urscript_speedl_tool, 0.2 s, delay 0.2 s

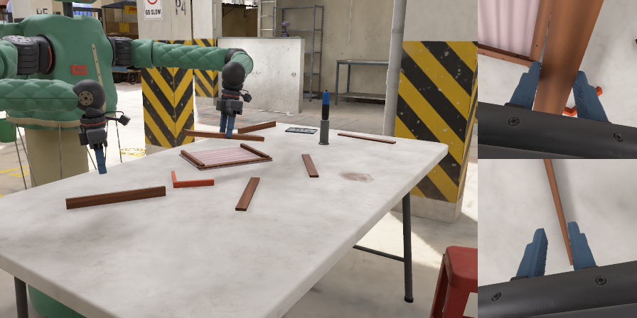R -393 361 1210, 7 100 5, 37 2 -93, 26. L -48 332 1554, -15 98 -10, 50 -1 -87, 39. Base. Camera 470, 0 27 96, 100 0 0

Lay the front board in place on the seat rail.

speedl(in_tool([-0.007, -0.003, 0.025, -0.01, -0.02, -0.02]), a=5) # right
rq_move(194) # right
speedl(in_tool([0.037, -0.010, 0.070, 0.00, 0.22, 0.04]), a=5) # left
rq_move(186) # left
set_base([0.000, 0.000, 0.00])
